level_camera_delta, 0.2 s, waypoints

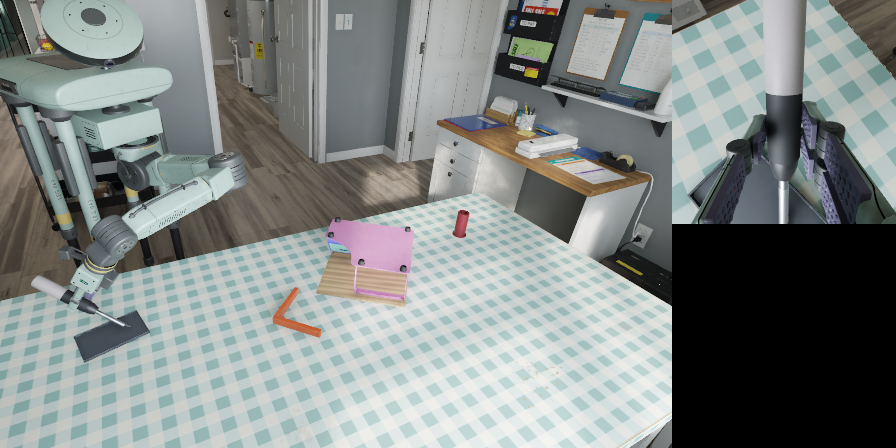R -605 698 757, -58 81 5, 10 0 100, 30. Base. Camera 777, 2 52 85, 100 -3 0

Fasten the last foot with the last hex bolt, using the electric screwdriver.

R510497501484489502470 B500499500
